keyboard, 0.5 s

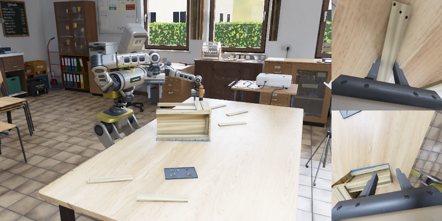R -62 369 1491, 0 100 1, -100 0 2, 50. L 271 648 2333, 0 100 0, 99 0 -10, 35. Base. Camera 662, 0 29 96, 100 0 0

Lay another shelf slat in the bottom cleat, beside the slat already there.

R> d17 f2 w16 i11 q4 l7 L> a3 r44 s13 k2 e2 l1 x10
